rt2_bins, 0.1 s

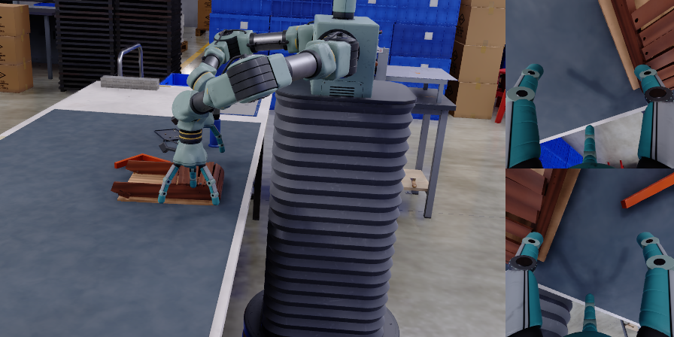R 451 -43 64, 1 0 -100, 7 -100 0, 142, tips 0 -82 147, 71 41 146, -71 41 147. L 416 332 63, -1 0 -100, 7 -100 0, 142, tips 0 80 147, 71 -41 147, -71 -41 146. Base. Camera 165 1772 652, 6 -94 -33, -100 -8 5

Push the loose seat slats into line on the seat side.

0 127 128 128 128 128 128 0 128 128 128 128 128 128 128 128 128 128 128 128 128 128 128 0 128 128 128 128 128 128 128 128 128 128 128 128
